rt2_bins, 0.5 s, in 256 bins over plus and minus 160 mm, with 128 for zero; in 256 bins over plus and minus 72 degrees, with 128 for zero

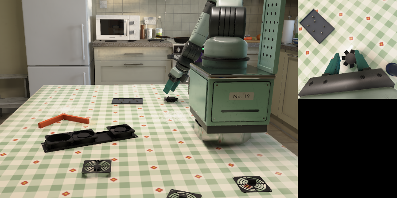R 118 -448 63, 38 -33 -87, -65 -76 1, 47. Camera 362 1009 400, -10 -96 -25, -100 10 1

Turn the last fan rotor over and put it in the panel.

0 128 128 136 128 128 128 129
